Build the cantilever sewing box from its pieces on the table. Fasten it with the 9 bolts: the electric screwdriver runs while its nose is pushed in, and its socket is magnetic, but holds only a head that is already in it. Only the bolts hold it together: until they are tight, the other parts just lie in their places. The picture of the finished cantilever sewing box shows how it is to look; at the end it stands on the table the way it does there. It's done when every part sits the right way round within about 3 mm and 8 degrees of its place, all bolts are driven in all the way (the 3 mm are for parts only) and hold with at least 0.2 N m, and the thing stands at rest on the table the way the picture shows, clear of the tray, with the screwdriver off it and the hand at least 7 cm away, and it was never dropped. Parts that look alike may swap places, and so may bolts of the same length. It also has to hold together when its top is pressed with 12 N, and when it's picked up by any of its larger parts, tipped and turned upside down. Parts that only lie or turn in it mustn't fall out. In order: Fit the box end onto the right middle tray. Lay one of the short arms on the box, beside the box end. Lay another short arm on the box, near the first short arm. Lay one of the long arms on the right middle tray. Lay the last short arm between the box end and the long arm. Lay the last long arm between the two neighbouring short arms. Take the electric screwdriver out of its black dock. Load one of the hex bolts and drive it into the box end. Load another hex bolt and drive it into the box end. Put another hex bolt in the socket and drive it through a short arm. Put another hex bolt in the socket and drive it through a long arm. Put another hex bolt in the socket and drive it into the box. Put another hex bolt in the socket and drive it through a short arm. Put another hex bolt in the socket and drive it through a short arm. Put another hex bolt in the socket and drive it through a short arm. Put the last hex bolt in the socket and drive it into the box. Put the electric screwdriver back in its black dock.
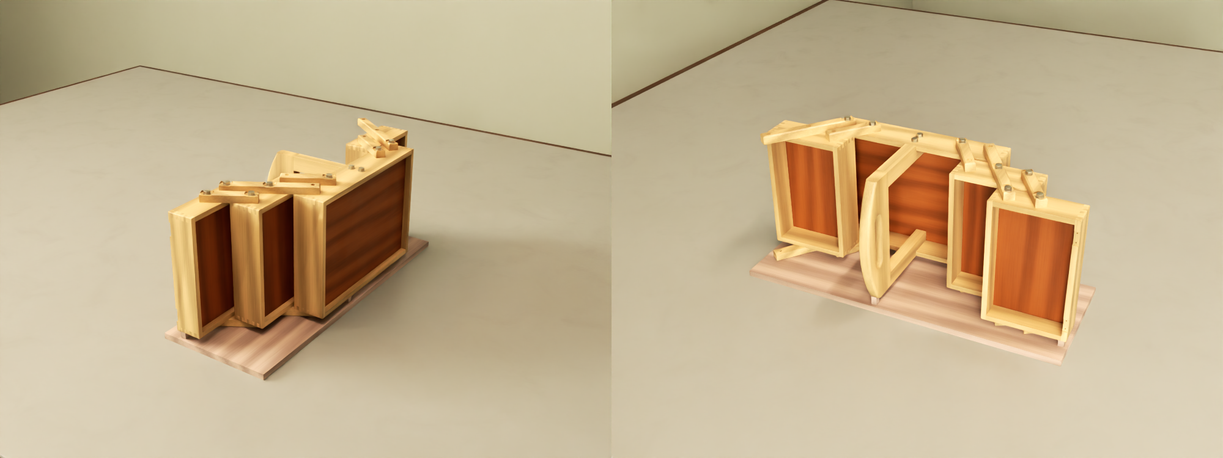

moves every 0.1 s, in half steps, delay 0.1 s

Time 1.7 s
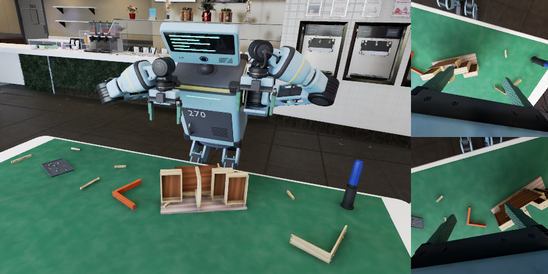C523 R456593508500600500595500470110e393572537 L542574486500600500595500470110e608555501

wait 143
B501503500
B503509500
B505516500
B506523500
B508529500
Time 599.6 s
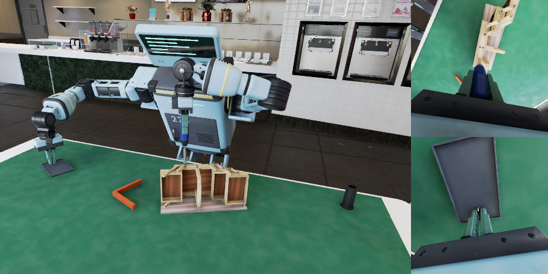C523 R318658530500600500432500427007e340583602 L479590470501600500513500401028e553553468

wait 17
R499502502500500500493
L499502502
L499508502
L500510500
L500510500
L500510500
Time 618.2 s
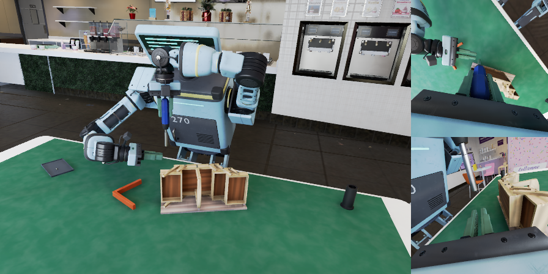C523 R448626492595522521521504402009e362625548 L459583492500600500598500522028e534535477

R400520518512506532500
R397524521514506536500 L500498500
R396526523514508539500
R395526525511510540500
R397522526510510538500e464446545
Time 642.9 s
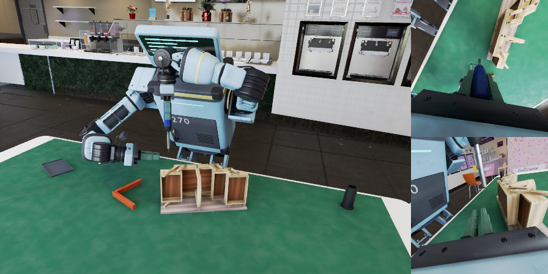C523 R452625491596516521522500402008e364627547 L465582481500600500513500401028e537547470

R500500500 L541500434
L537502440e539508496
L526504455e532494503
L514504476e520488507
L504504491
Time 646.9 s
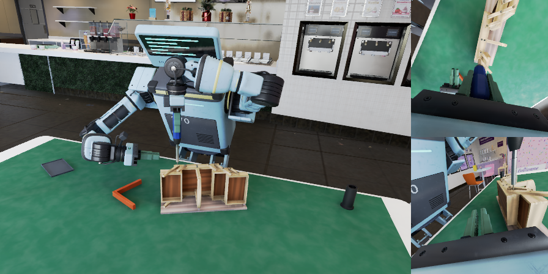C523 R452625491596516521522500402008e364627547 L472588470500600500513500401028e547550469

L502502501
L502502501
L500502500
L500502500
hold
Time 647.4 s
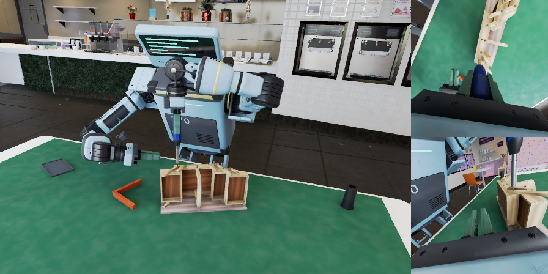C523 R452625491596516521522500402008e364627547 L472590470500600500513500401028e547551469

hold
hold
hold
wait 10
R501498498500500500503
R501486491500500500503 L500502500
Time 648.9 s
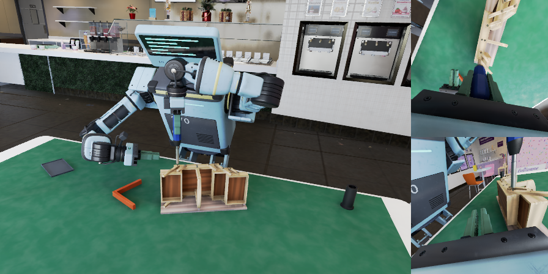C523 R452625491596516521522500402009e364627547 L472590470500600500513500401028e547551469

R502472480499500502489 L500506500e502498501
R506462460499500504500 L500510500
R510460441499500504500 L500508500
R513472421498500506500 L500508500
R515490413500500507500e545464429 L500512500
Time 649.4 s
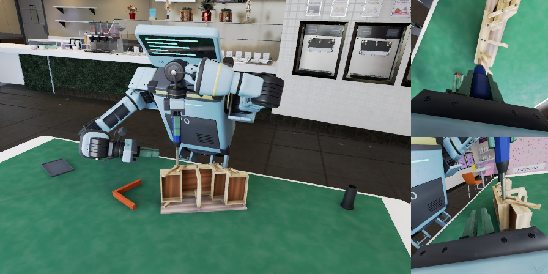C523 R453616480596519522522500402011e369621535 L472591470500600500513500401028e548551469

R516502414500500507500 L498512499
R518508422498502506500 L498512499
R521516449
R523520477498500503500
R523524494 L500510500
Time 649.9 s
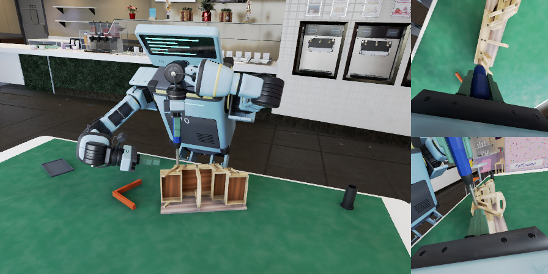C523 R458618462595523522522500403000e381616522 L472592470501600500513500401028e548551468

R519522501
R515520503
R509514501
R503510500
R500506500
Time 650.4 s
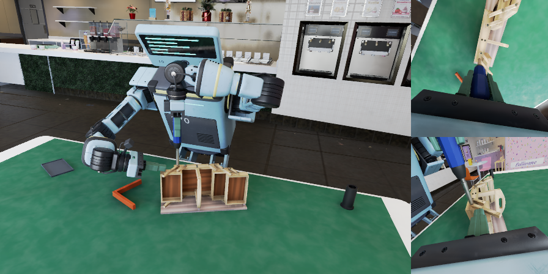C523 R462623462595524522522500403000e383618522 L472592470500600499513499401028e548551468

L498510499
hold
hold
hold
L500510500
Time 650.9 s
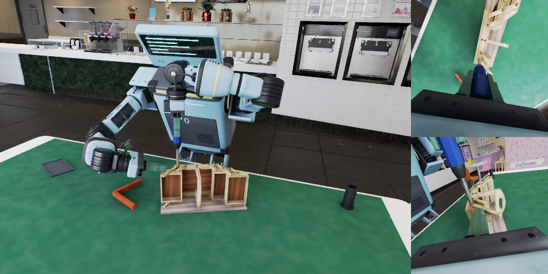C523 R462623462595524522522499403000e383618522 L472592470501600499513499401028e548551468

hold
hold
hold
hold
hold
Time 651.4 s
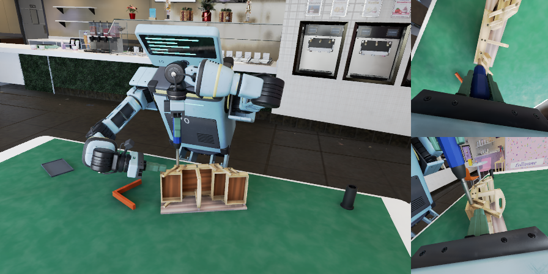C523 R462623462595524522522499403000e383618522 L472593470500600499513499401028e548551468

hold
hold
L500510497
hold
hold
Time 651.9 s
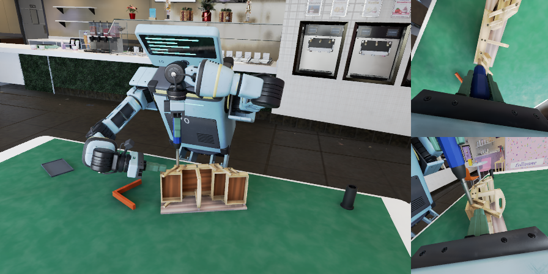C523 R462623462595524522522499403000e383618522 L472593470500600500513500401028e548551468

L500510500
hold
hold
hold
L498510499
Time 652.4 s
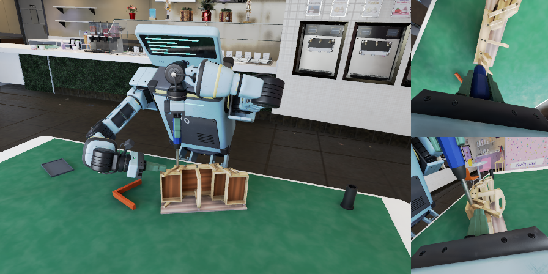C523 R462623462595524522522499403000e383618522 L472593470500600499513499401028e548552468

hold
hold
hold
hold
hold
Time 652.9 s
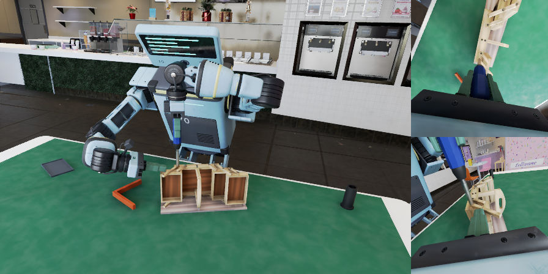C523 R462623462595524522522499403000e383618522 L472593470501600499513499401028e548552468

L500510500
hold
hold
L500510497
hold
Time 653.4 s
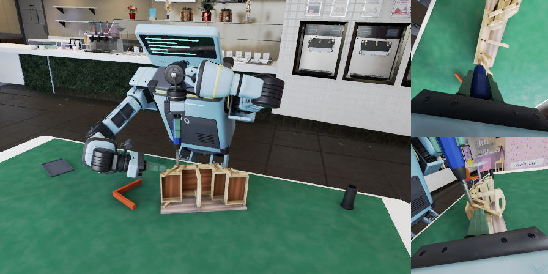C523 R462623462595524522522499403000e383618522 L472593470500600499513499401028e548552468

hold
hold
hold
hold
hold
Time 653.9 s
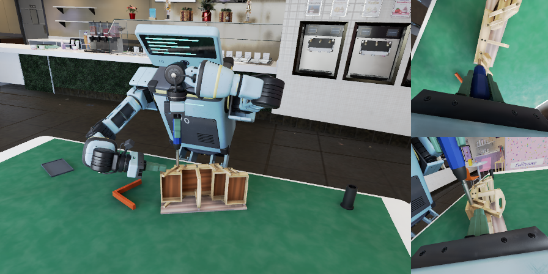C523 R462623462595524522522499403000e383618522 L472593470500600500513500401028e548552468

hold
hold
hold
hold
hold
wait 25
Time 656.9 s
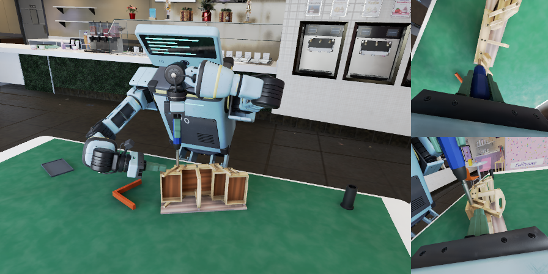C523 R462623462595524522522499403000e383618522 L472593470500600500513500401028e548552468

hold
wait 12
L500506500
L500500500
L500492500
L500486500
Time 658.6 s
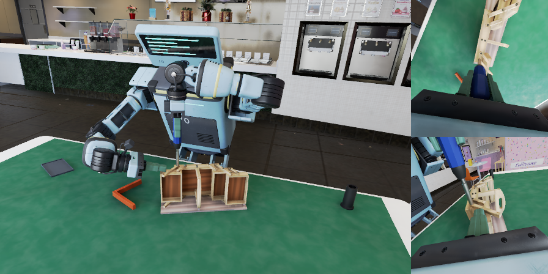C523 R462623462595524522522499403000e383618522 L472592470500600499513499401028e548551468

L500476500
L500462500
R494500501 L500460500
R482488497 L498462499
R467470492502500501514 L498470499
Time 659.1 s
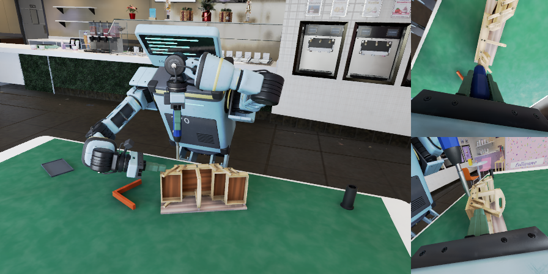C523 R461622462595524522522500403000e382617522 L472584470500600500513500401028e547548470

R446452489500500500507 L500484500
R430444485500500500508
R422446482
R420448481500500500512
R421452484e480454493
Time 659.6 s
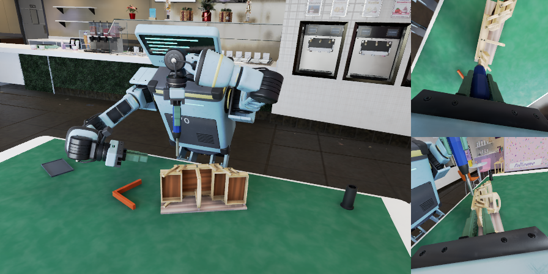C523 R443608458595524522522500403019e377608521 L472582470500600500513500401028e546547470

R419452483500500500508 Le502494504
R419452483
R431458486
R451468490
R471484492
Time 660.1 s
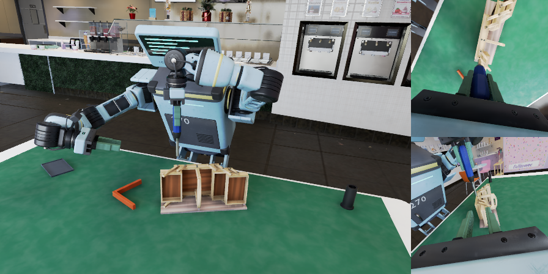C523 R423597454595524521522500402027e375597518 L472582470500600500513500401028e547546470

R488494496
R498498499500500500505
R500500500
hold
hold
hold
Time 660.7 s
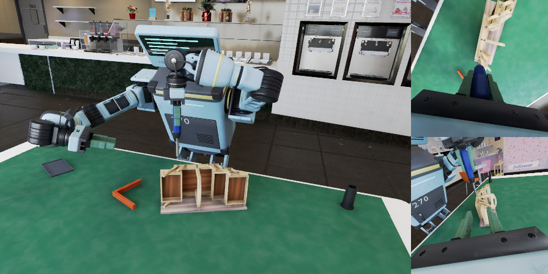C523 R422596453595524522522500402032e375596517 L472582470500600500513500401028e547546470

hold
R502500501500500500503
hold
R500500500500500500494
hold
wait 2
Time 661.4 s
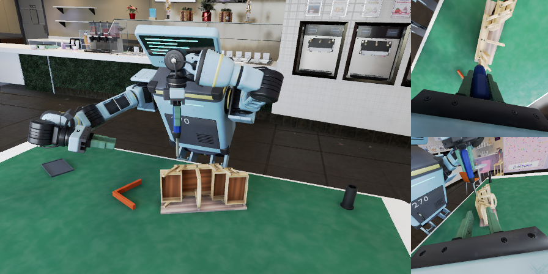C523 R422596453595524522522500402029e375596517 L472582470500600500513500401028e547546470

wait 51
L506498499
L522500496500494500500
L546502490500488500500
L576504482500482500500
L596504477500476500500e593514514
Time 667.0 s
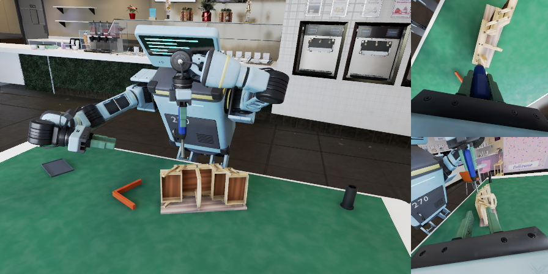C523 R422596453595524521522500402029e375596517 L482583467500600500521500402028e556548471

L605504478500474500500
L604504480500474500500
L603504479501474498500e591518530
L603504479501474498500
L605504478500474500500
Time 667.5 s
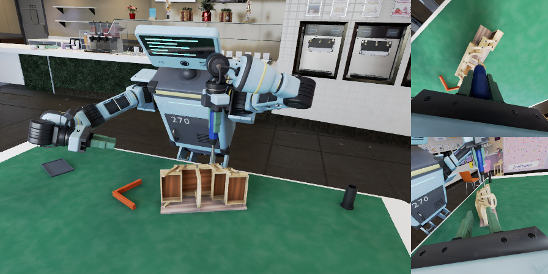C523 R422596453595524521522500402029e375595517 L513585461500600500547500412028e581554478

L605506478500474500500
L603504479500474500500e571524545
L600504479501476498500
L601504478501474498500
L601508478500474500500
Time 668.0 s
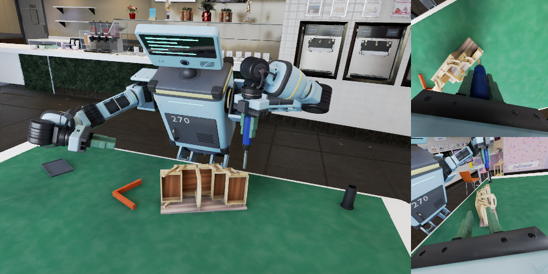C523 R422596453595524521522500402029e375595518 L538586456500600501565500424028e600561490

L598514478498476499500
L593522479498478499500
L589532477500478500500
L588538476500480500500
L588540476501480498500
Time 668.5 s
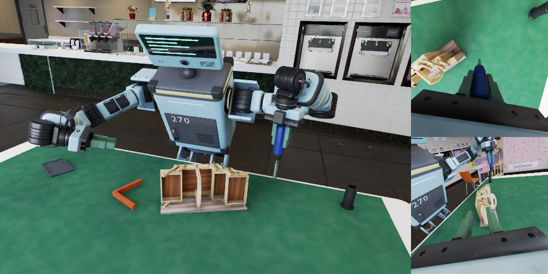C523 R422596453595524521522500402029e375595518 L566595449500600500580500441028e611570501

L588538476500478500500
L589536477500478500500
L591530481498480499500
L596520489498480499500
L597514497500478500500
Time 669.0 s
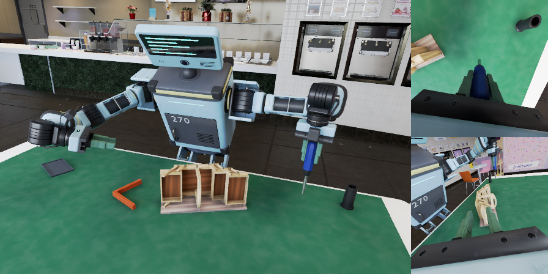C523 R422596453595524521522500402029e375595517 L591603444500600500591500458028e617575510

L600510499500478500500
L600508499501478498500
L598506500501478498500
L593504506498480499500
L586496523498484499500
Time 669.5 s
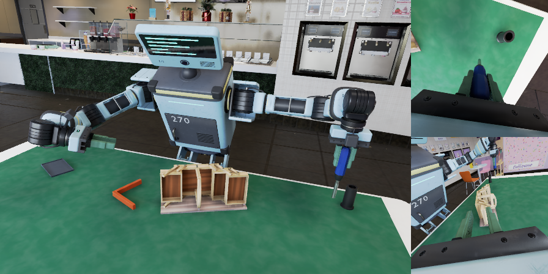C523 R422596453595524521522500402029e375595517 L615606445500600501597500475028e620577517

L574486537500486500500e511514527
L551482538500490500500
L534484536
L524484532500498500500e508494527
L526484533500496500500
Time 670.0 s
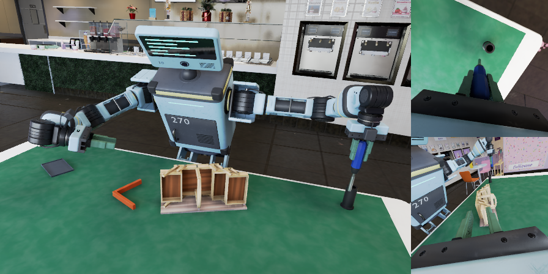C523 R422596453595524521522500402029e375596517 L629602454500600500599500483028e622579524

L533486540500494500500e509488536
Re497506500 L540492547500494500500
L530512538e508488545
L515538520501498498500
L501552506
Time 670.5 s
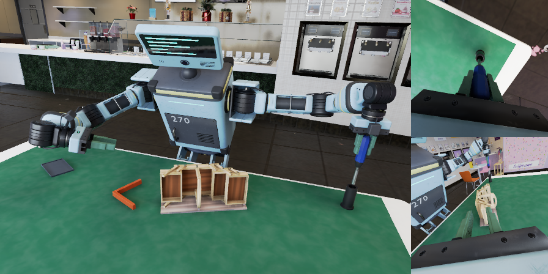C523 R422595453595524521522500402029e375595518 L637604464500600500599500487028e625577534

L499566502
L499568502
L499570502
L500558500
L500540500
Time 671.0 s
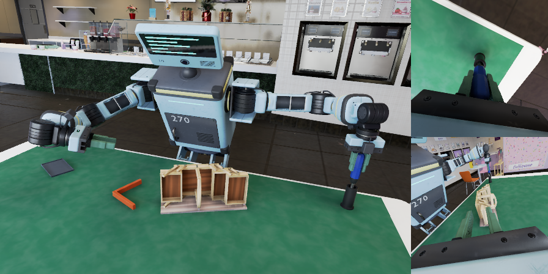C523 R422596453595524522522500402029e375595518 L637623464500600501599500487028e625577539

L500522500
L500512500
hold
hold
hold
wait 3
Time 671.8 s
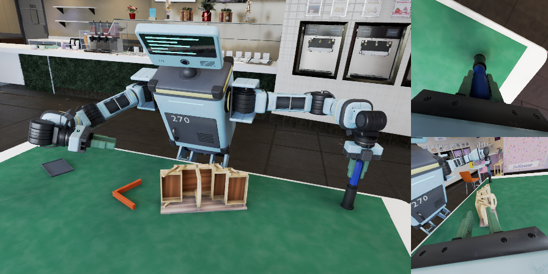C523 R422596453595524522522500402029e375595518 L637626464500600501599500487028e625577540

hold
L500500500499500502517
hold
L500500500500500500500
L500500500
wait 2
L500498500
L500484500
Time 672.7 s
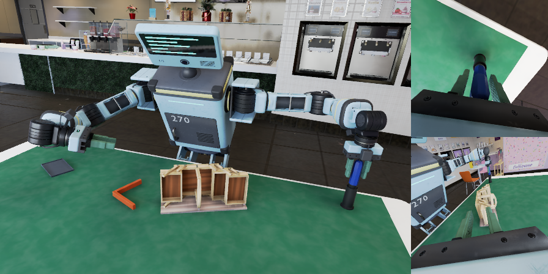C523 R422596453595524522522500402029e375595518 L637626464500600500599500487045e625577540

L500466500
L500440500
L500418500
L500410500
L500416500e495482479
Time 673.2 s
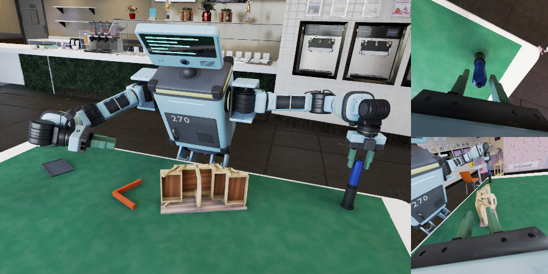C523 R422596453595524522522500402029e375595518 L637611464500600500599500487045e625576537

L500438500
L499460502e498484489
L500478500
hold
hold
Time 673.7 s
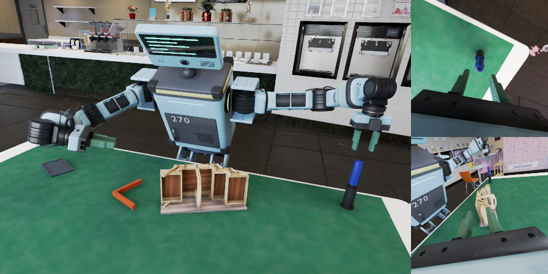C523 R422596453595524522522500402029e375595518 L637599464500600500599500487045e624572534

hold
hold
hold
hold
hold
